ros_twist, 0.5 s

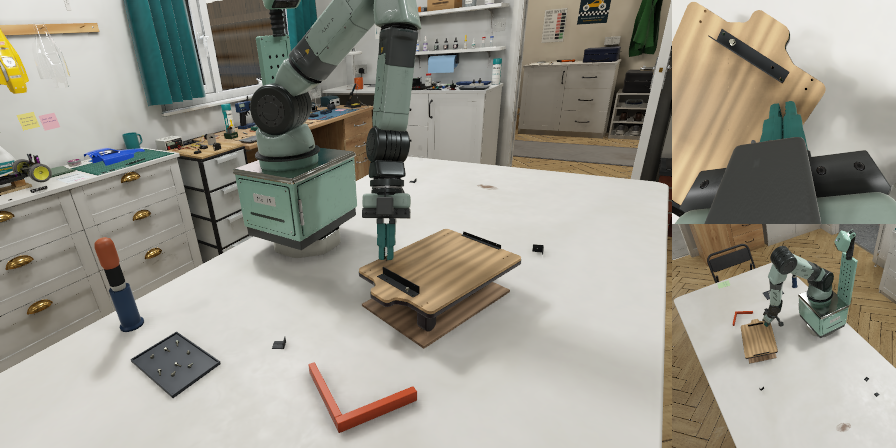R 336 -126 108, 18 -38 -91, -91 -42 0, 6. Camera 717 -763 517, -57 71 -41, 80 59 -8

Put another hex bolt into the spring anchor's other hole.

twist: {linear: {x: 0.000, y: -0.002, z: -0.010}, angular: {x: 0.00, y: 0.00, z: 0.00}}
gripper: {position: 0.020}
